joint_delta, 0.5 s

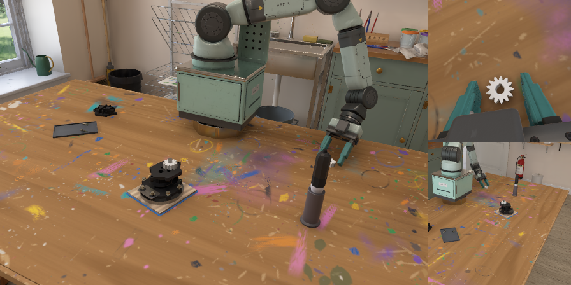R joints -106 70 -10 91 -40 50 152, 73 420 24, 67 -20 -71, -29 -96 0, 56. Camera 1057 463 545, -80 -37 -47, -43 90 3

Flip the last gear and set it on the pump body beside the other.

R506506509493491509505460
